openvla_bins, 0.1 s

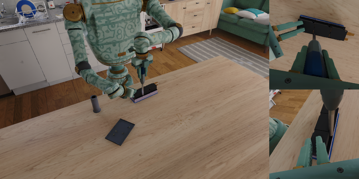R -7 5 1074, 48 0 87, 83 32 -46, 10. L 45 -83 1009, 5 77 64, 86 -36 37, 29. Base. Camera 1517, -5 -78 -63

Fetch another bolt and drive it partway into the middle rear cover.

128 128 128 128 128 128 23 128 128 129 128 128 128 0 128 128 128
